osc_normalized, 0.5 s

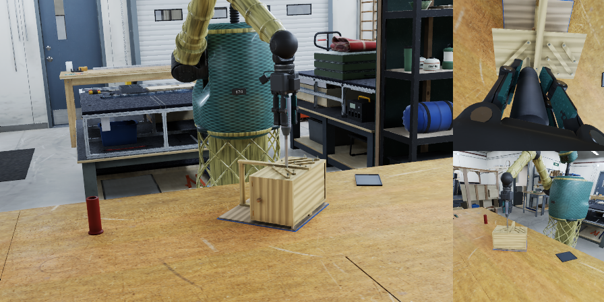R 806 117 326, 0 0 -100, -69 72 0, 32. Base. Camera 2517 -99 626, -97 1 -22, 3 100 -5

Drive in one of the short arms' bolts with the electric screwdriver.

[-0.015, 0.016, -0.002, 0.000, 0.000, 0.000, 0.59, 0.000, 0.000, 0.000]
